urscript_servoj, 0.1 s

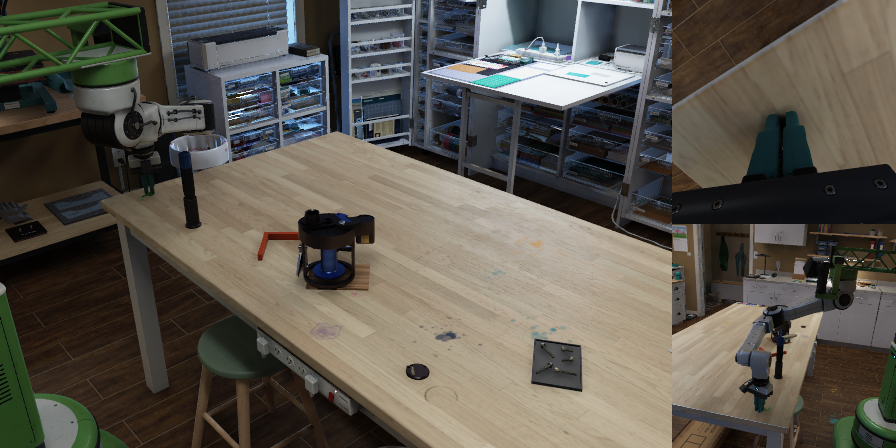R joints -19 76 -99 65 -100 76 21, 653 469 14, 1 0 -100, 91 -42 1, 7. Torso joints 382. Base. Camera -394 -1416 896, 64 63 -44, 69 -72 -2
servoj([-0.3298, 1.3210, -1.7308, 1.1304, -1.7402, 1.3235, 0.3682])
rq_move(236)
set_torso([0.382])
set_base([0.000, 0.000, 0.0000])

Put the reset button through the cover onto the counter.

servoj([-0.3303, 1.3204, -1.7309, 1.1285, -1.7401, 1.3230, 0.3671])
rq_move(244)
